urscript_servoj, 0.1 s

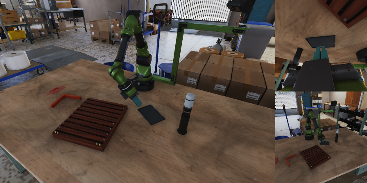R joints -5 24 3 113 8 72 2, 314 140 92, -29 40 -87, -54 -82 -19, 6. Camera 871 459 586, -72 -42 -54, -51 86 1
servoj([-0.0896, 0.4108, 0.0611, 1.9798, 0.1461, 1.2526, 0.0297])
rq_move(239)

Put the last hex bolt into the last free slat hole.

servoj([-0.1440, 0.3186, 0.0284, 2.0301, 0.1057, 1.0418, 0.1011])
rq_move(255)
